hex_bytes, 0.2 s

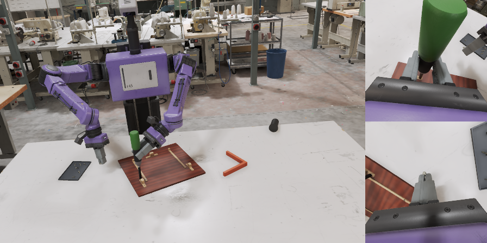R -410 731 1180, 13 98 -16, -92 18 34, 2. L -234 661 1104, -74 49 -46, -52 0 85, 31. Base. Camera 1562, -3 43 90, 100 7 0

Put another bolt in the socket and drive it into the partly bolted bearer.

7FE6E5837810921691FFF7F780A808800800800FFF800800800
